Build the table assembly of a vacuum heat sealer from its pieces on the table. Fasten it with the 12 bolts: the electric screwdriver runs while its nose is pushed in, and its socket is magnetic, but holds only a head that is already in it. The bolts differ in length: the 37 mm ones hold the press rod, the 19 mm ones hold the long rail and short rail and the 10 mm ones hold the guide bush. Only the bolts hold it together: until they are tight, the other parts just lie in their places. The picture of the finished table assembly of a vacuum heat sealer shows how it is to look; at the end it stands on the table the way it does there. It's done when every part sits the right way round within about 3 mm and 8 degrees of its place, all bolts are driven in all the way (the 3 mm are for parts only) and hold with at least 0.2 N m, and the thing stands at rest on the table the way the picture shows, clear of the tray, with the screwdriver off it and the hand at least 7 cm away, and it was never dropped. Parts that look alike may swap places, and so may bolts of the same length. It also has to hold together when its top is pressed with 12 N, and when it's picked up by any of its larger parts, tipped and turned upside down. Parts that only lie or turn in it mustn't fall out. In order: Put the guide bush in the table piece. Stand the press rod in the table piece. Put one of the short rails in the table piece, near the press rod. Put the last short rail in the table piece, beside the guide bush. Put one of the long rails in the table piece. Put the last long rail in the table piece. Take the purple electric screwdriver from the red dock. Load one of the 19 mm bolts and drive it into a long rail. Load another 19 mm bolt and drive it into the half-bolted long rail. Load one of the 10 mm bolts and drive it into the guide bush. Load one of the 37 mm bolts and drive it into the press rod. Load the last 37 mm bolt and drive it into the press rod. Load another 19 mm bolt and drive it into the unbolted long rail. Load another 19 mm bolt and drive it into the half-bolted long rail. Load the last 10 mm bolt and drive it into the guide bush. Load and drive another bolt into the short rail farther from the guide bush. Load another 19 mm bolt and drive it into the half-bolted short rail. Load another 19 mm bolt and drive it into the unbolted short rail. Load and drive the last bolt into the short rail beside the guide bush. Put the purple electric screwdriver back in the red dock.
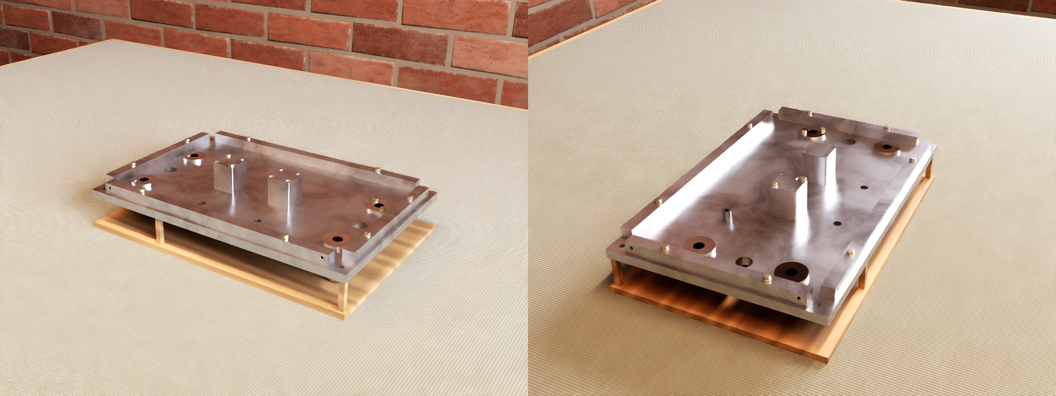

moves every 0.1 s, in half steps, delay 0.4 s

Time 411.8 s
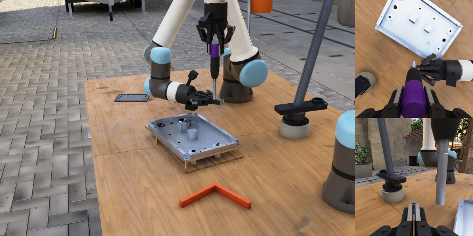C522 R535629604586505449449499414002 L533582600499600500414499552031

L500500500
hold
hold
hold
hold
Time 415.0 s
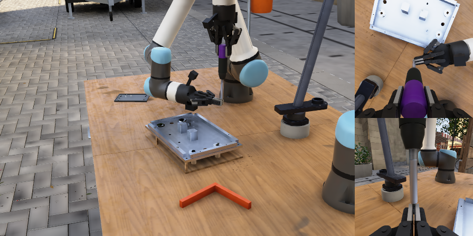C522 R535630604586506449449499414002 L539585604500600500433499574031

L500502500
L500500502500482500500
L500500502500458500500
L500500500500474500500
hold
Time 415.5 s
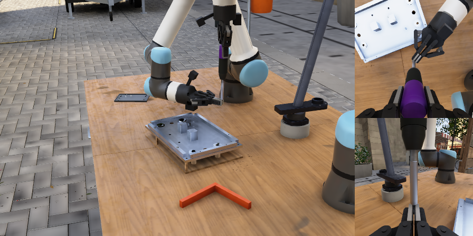C522 R535630604586506449449499414001 L539585603500600501496499600031

hold
hold
hold
hold
hold
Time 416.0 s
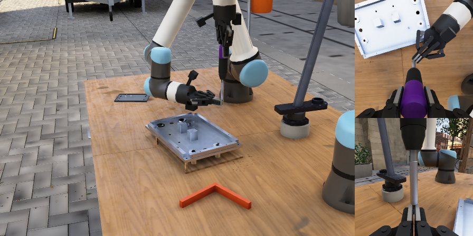C522 R535629604586506449449499414002 L539585603500600500481500598031

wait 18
R500500502500500500514
R500500502500500500506
R500500500
hold
hold
hold
hold
hold
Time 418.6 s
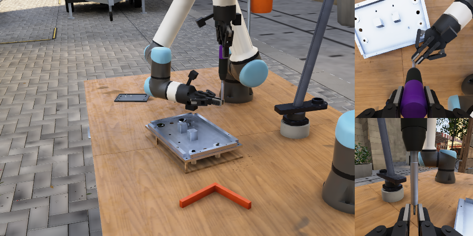C522 R535629604586506449449499414013 L539585603500600500481500598031

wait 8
R498500500
R493500505
R483498510 L500496500
R472498520499500504500 L500492500
R464502529495500511497 L500490500
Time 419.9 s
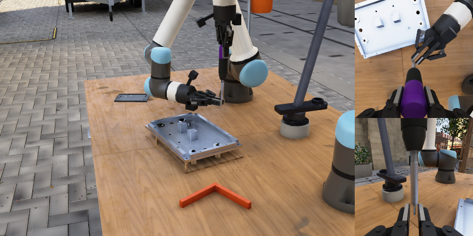C522 R535629604586506449449499414012 L539585603500600500481500598031

R455506539493498519500 L500490500
R446508548490496528500 L501492494500496500500
R440512559485494538500 L501496480500488500500
R434514566481490549500 L501500464500478500500
R431516570481486551500 L500506443500464500500
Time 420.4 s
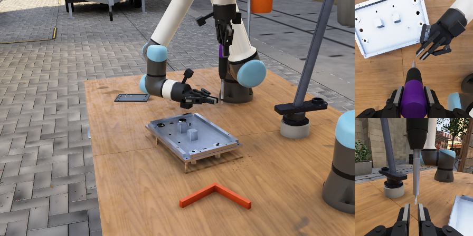C522 R529629608585508448449496414011 L539584603500600500481500598031

R433516568483484549500 L500510427500456500500
R437514567485484549500 L501514421500452500500
R437514567486482546500 L503514421500452500500
R436514565486478546500 L503514421500452500500
R436514565488476546500 L502514425500454498500
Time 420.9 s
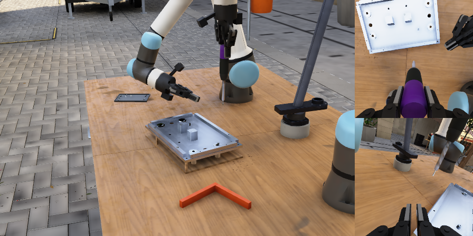C522 R512633625581532451461466414008 L539584595500600501464499593031

R435512568490474546500 L503516433500458498500
R431514570490472546500 L502518445498464500500
R431514570490470546500 L503518461498476500500
R433514570492468546500 L500516474500486500500
R436514565496468543500 L500512488500492500500
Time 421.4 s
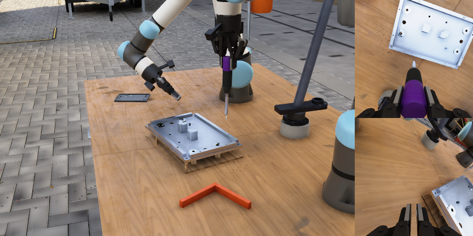C522 R497636641571556457492446417008 L539588575500600502430498571031

R438512563498468541500 L499506496
R438512563497466539500 L500502500
R437512567499464538500
R435514570503462538500
R431514572506460540500
